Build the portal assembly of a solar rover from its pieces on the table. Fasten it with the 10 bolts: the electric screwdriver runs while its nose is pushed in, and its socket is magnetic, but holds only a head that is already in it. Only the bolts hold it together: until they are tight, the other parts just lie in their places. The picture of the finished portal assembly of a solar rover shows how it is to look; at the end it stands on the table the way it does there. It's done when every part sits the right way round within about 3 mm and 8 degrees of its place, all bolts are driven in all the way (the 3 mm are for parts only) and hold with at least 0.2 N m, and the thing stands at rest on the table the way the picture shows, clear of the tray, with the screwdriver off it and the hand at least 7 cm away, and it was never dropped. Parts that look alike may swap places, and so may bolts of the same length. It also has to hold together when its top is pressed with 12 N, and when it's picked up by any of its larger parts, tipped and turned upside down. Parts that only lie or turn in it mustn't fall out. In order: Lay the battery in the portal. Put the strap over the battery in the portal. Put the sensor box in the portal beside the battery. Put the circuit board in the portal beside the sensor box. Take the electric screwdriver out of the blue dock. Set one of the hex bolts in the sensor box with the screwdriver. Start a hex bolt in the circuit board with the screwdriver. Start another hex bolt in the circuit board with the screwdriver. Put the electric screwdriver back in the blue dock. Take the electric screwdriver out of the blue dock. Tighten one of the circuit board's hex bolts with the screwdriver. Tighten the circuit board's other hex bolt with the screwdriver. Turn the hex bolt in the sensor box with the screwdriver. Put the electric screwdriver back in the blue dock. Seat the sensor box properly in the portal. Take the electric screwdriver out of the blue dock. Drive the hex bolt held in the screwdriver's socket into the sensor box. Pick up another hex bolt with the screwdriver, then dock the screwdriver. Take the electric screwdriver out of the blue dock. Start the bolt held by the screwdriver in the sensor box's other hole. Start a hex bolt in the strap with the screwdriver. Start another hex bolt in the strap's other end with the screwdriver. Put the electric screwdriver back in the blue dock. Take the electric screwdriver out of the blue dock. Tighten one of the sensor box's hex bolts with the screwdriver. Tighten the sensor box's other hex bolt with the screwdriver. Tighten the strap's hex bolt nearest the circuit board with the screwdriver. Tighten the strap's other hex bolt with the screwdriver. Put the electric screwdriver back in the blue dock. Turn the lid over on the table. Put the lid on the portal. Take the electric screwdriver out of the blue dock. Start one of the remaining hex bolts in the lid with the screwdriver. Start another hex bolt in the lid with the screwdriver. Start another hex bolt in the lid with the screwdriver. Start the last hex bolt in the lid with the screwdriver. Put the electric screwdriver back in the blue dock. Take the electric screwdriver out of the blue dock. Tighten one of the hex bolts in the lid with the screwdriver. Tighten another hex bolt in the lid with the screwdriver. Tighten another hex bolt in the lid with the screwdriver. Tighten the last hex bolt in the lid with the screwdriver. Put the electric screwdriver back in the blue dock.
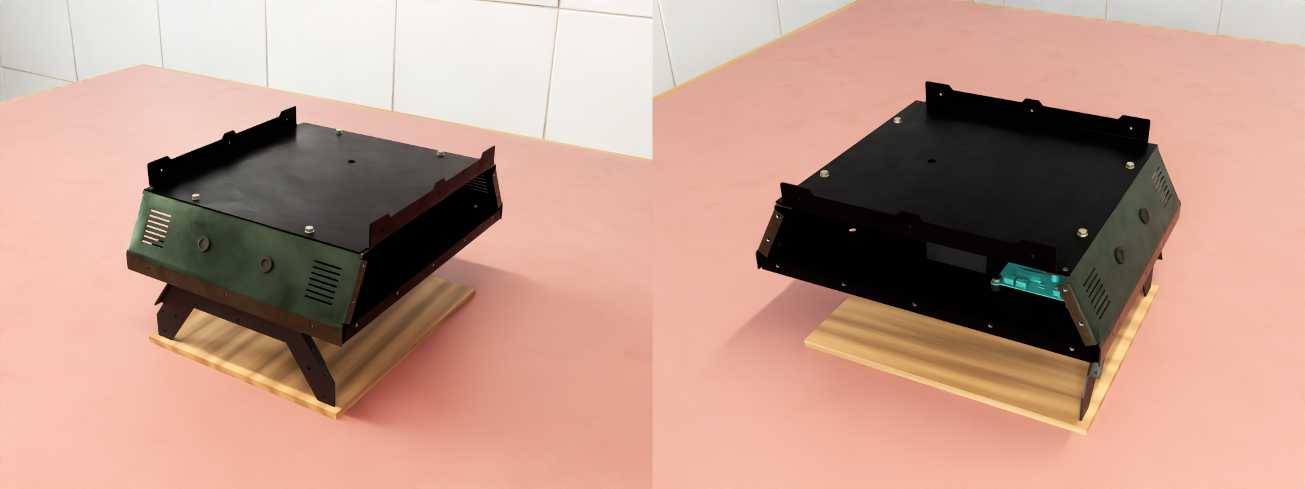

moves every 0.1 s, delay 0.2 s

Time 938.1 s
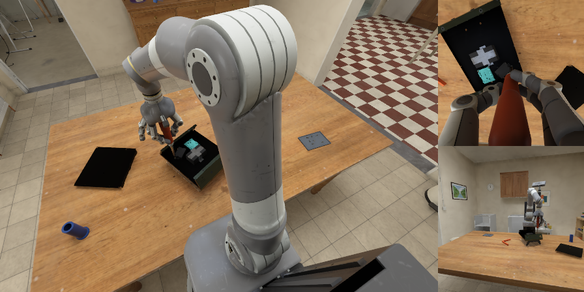C553 R449638369500600500409500458018t500477675i530507678m500519677r470594676e508529299

hold
R500499500
hold
hold
hold
hold
hold
hold
hold
hold
hold
hold
hold
hold
hold
hold
hold
hold
Rt500524489
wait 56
R500499500500502500500
R501498499500506501500
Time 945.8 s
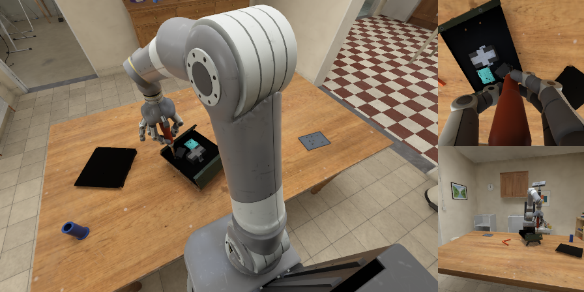C553 R450638369500600500409500458018t500477675i530507677m500519677r470594676e508529299

R501497499500512501500
R502496500500518500500
R501495501500524500500
R502494500500530500500
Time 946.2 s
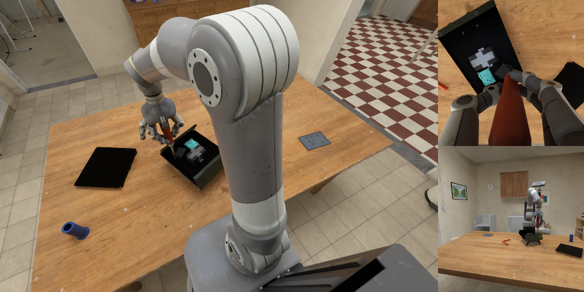C553 R450638369499600500406499467018t500477675i530507677m500519677r470594676e508529299

R503494499499535500500
R503494499499536500500
R503494500500534500500
R502494499500530500500
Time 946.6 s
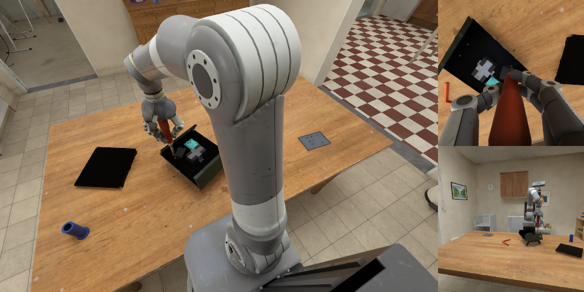C553 R451636370499600500401499512018t500477675i530507677m500519677r470594676e508529298

R502495499500524500500
R502496499500518500500
R501497498500512500500
R501498499500505500500
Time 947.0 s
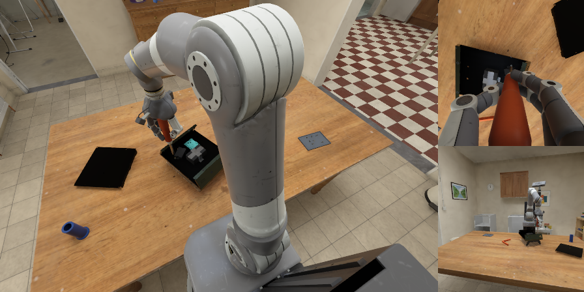C553 R452634370499600500417499555018t500477675i530507677m500519677r470594676e508528296

hold
hold
hold
R500499500500500500500
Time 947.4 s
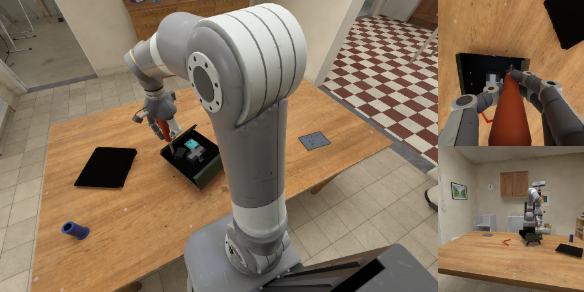C553 R453633369499600500423499564018t500477675i530507677m500519677r470594676e508528296

hold
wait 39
R500499499500502500500
R500499499500507500500
R501499499500514500500
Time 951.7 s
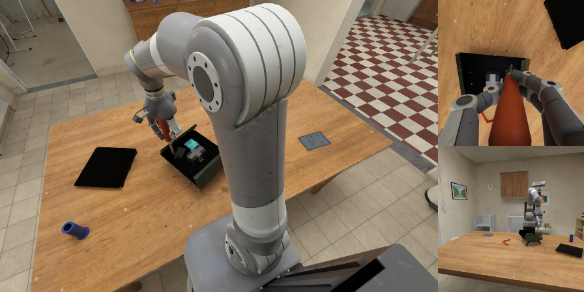C553 R453634370500600500423499564018t500477675i530507677m500519677r470594676e508528296

R501498499500520500500
R501498498500526500500
R501498497500534500500
R501499497500539500500
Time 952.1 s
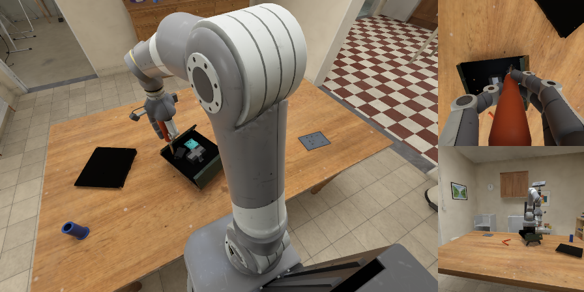C553 R453633369500600501442499581018t500477675i530507677m500519677r470594676e508528295

R501499497500540501500
R500499497500539501500
R500498497500540500500
R499499497500539500500
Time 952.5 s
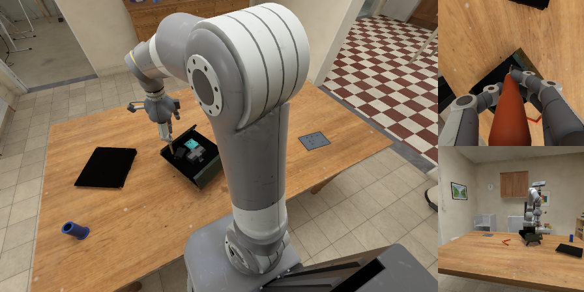C553 R454633368500600501498499600018t500477675i530507678m500519677r470594676e508528294

R499500497500533500500
R499499498500526500500
R499499498500520500500
R499499498500513500500
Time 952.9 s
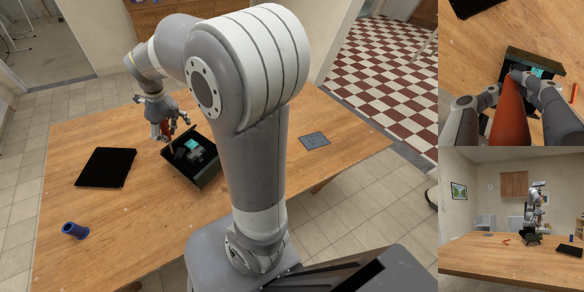C553 R454634366500600501550499587018t500477675i530507678m500519677r470594676e508528293

R500499499500506501500
hold
R501498500500500500500
R500498500i500488495
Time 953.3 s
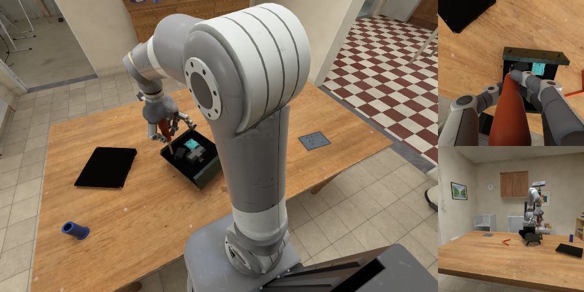C553 R453634366500600501564500577018t500477675i530507678m500519677r470594676e508527292

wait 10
R500499500
hold
hold
hold
hold
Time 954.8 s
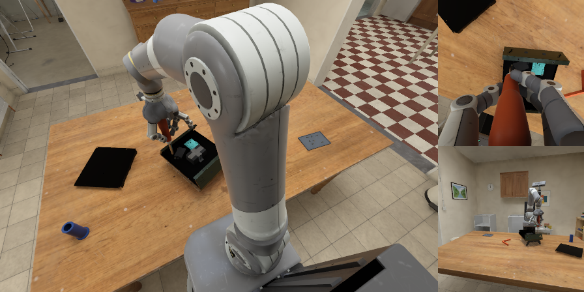C553 R453633366500600501564499577018t500477675i530507678m500519677r470594676e508528293

Ri500488494
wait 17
R500499500500501500500
R500499500500505500500
R500500500500510500500
R500500499500517500500
R499499499500523500500
R498498498500530500500
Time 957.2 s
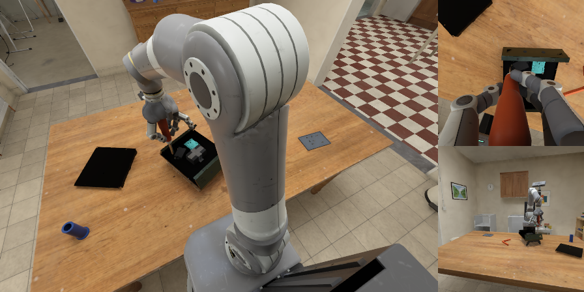C553 R453634366500600501570499571018t500477675i530507678m500519677r470594676e508528293

R497498498500536500500
R497498499500539500500
R497499500500540500500
R497499500501540500500
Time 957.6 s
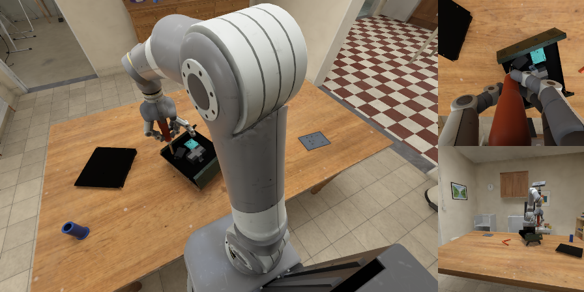C553 R453634365501600500594499533018t500477675i530507678m500519677r470594676e507528292

R497498500501540500500
R497498500500536500500
R498498501500530500500
R498499501500523500500
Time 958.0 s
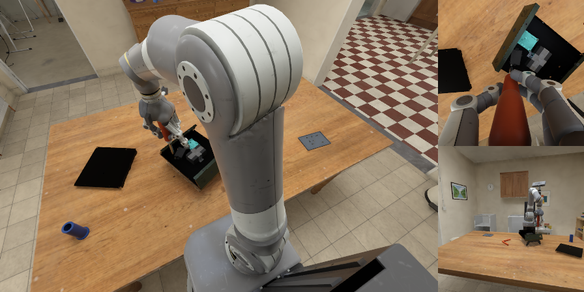C553 R451633364501600500596499471018t500477675i530507678m500519677r470594676e506528292

R499499500500516500500
R500499500500509500500
hold
R500499500501501500500
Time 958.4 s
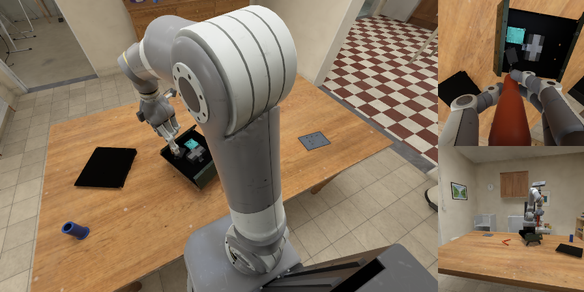C553 R450633365501600500579499438018t500477675i530507678m500519677r470594676e505528292

hold
hold
hold
hold
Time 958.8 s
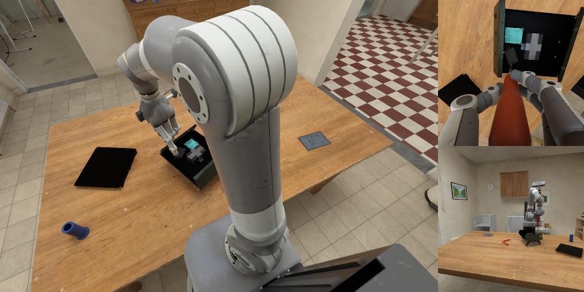C553 R450633365501600500577500436018t500477675i530507678m500519677r470594676e505528292

hold
hold
hold
hold
hold
hold
hold
Rt500525489
hold
hold
hold
hold
hold
hold
hold
hold
hold
hold
hold
hold
hold
hold
hold
hold
hold
hold
hold
hold
hold
hold
Rm500475489
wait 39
R500502500
R500508500
R500513500
R501514501
R501512500e493502501
